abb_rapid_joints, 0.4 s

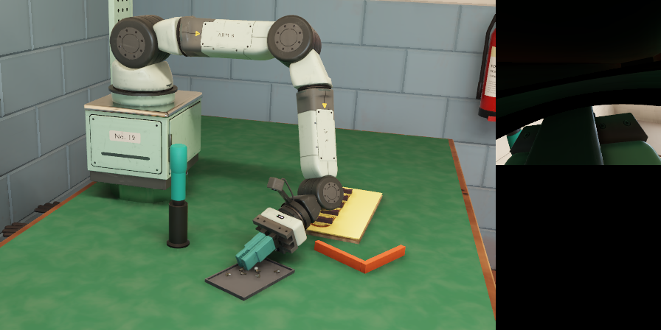R joints 4 81 -19 87 -50 57 -23, 342 -354 23, -51 -76 -40, 83 -56 0, 6. Camera 577 -1385 552, -21 93 -31, 97 24 4
MoveAbsJ [4.3,80.8,-19.3,87.4,-50.4,57.3,-23.2], vmax, fine, tool0;
g_MoveTo 5.9;

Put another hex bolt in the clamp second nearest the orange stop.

MoveAbsJ [5.4,75.9,-17.2,88.1,-46.5,60.4,-26.0], vmax, fine, tool0;
g_MoveTo 15.2;
